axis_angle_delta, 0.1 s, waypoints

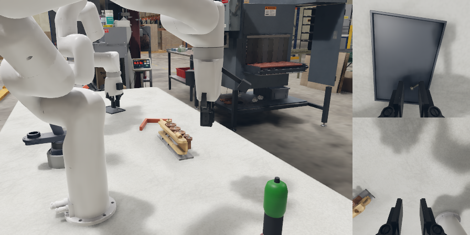R 379 -340 979, 1 0 -100, -60 -80 0, 26. L 285 617 803, 0 0 -100, 83 55 0, 22. Camera 37 -1019 1201, 34 90 -29, 94 -35 -1

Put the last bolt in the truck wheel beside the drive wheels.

right position: 0.0 0.0 0.0
left position: 0.0 -0.1 0.2; rotation: 0.00 0.00 -1.00 25.6
